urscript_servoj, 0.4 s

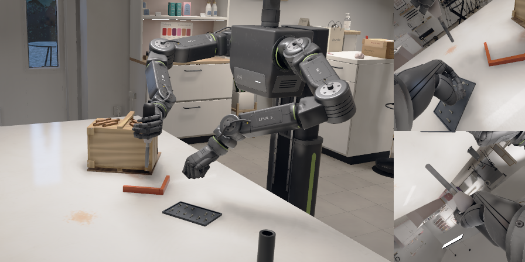R joints 85 3 -114 75 -25 -24 27, 627 178 237, 96 25 -10, -27 94 -23, 0, tips 15 42 100, 19 46 103, 4 33 100, -11 40 103, -22 39 91. L joints 50 69 -81 118 35 -39 67, 456 226 87, -3 -23 -97, -99 12 0, 0, tips 15 -35 90, 16 -45 91, 5 -37 53, -9 -36 47, -19 -35 43. Torso joints 748. Base. Camera 1152 1484 622, -47 -84 -26, -88 48 4
servoj([1.4914, 0.0540, -1.9880, 1.3174, -0.4438, -0.4155, 0.4680]) # right
rq_move(255) # right
set_thumb([0.015, 0.042, 0.100]) # right
set_index([0.019, 0.046, 0.103]) # right
set_middle([0.004, 0.033, 0.100]) # right
set_ring([-0.011, 0.040, 0.103]) # right
set_little([-0.022, 0.039, 0.091]) # right
servoj([0.8667, 1.2089, -1.4217, 2.0591, 0.6065, -0.6840, 1.1609]) # left
rq_move(255) # left
set_thumb([0.015, -0.035, 0.090]) # left
set_index([0.016, -0.045, 0.091]) # left
set_middle([0.005, -0.037, 0.053]) # left
set_ring([-0.009, -0.036, 0.047]) # left
set_little([-0.019, -0.035, 0.043]) # left
set_torso([0.748])
set_base([0.000, 0.000, 0.0000])

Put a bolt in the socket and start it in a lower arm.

servoj([1.4964, 0.0537, -1.9910, 1.3195, -0.4350, -0.4141, 0.4678]) # right
set_thumb([0.021, 0.055, 0.094]) # right
set_index([0.016, 0.028, 0.094]) # right
set_little([-0.021, 0.037, 0.089]) # right
servoj([0.8761, 1.2073, -1.4133, 2.0880, 0.6110, -0.7162, 1.1689]) # left
set_thumb([0.018, -0.051, 0.078]) # left
set_index([0.019, -0.030, 0.080]) # left
set_ring([-0.009, -0.037, 0.047]) # left
set_little([-0.018, -0.035, 0.043]) # left
